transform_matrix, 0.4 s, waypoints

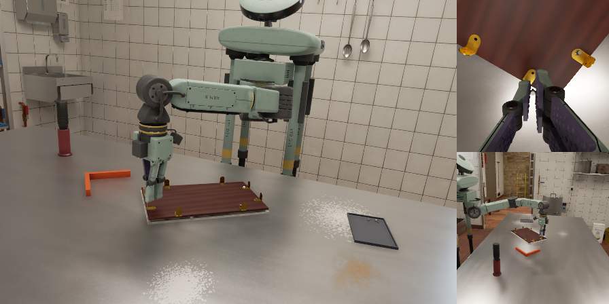R 838 -76 60, 0 -1 -100, 33 94 -1, 5. Base. Camera 1493 331 403, -91 -30 -29, -34 94 8
matrix: -0.944 0.331 0.003 0.838 0.331 0.944 -0.011 -0.076 -0.006 -0.010 -1.000 0.060; gripper: 0.005
base: 0.000 0.000 0.000

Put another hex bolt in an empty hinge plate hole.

matrix: -0.944 0.330 0.003 0.826 0.330 0.944 -0.011 -0.073 -0.006 -0.009 -1.000 0.055; gripper: 0.000
